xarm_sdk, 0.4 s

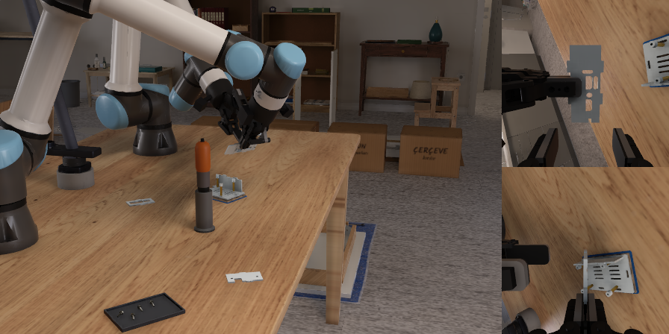R 496 -13 160, -48 40 -78, 60 -51 -62, 2. L 468 59 176, 61 -51 -61, -47 39 -79, 50. Camera 910 -1527 524, -25 93 -27, 97 26 0
right.set_servo_cartesian([496.0, -13.5, 160.3, -141.5, 0.1, 49.9])
right.set_gripper_position(22)
left.set_servo_cartesian([468.0, 59.0, 175.8, -127.6, 0.3, -129.9])
left.set_gripper_position(495)

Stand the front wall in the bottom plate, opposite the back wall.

right.set_servo_cartesian([488.7, -15.0, 156.3, -144.7, -4.6, 57.3])
right.set_gripper_position(0)
left.set_servo_cartesian([459.3, 72.3, 185.8, -129.0, -1.2, -128.4])
